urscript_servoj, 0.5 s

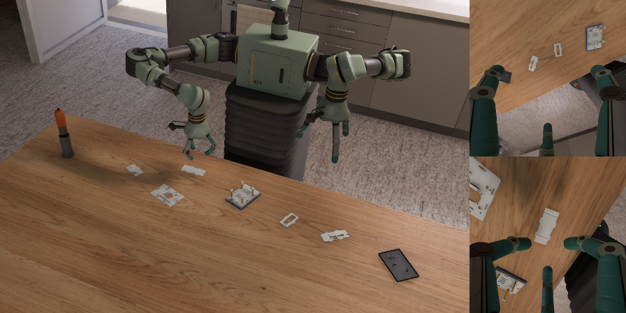R joints 95 39 -101 121 -121 98 61, 415 -155 83, 0 0 -100, -99 15 0, 57, tips 0 -37 139, 32 18 138, -32 18 138. L joints 130 43 -112 79 -108 127 -102, 512 321 354, 0 0 -100, 0 -100 0, 142, tips 0 82 147, 71 -41 147, -71 -41 147. Torso joints 280. Base. Camera 1665 475 1158, -74 -28 -61, -39 92 4
servoj([1.6501, 0.6835, -1.7594, 2.1182, -2.1132, 1.7042, 1.0668]) # right
rq_move(153) # right
set_thumb([0.000, -0.037, 0.139]) # right
set_index([0.032, 0.018, 0.138]) # right
set_middle([-0.032, 0.018, 0.138]) # right
servoj([2.2753, 0.7464, -1.9621, 1.3728, -1.8922, 2.2224, -1.7870]) # left
rq_move(0) # left
set_thumb([0.000, 0.082, 0.147]) # left
set_index([0.071, -0.041, 0.147]) # left
set_middle([-0.071, -0.041, 0.147]) # left
set_torso([0.280])
set_base([0.000, 0.000, 0.0000])

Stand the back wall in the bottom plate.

servoj([1.5932, 0.7052, -1.8355, 2.1018, -2.1629, 1.6098, 0.8463]) # right
rq_move(152) # right
set_index([0.032, 0.018, 0.139]) # right
set_middle([-0.032, 0.018, 0.139]) # right
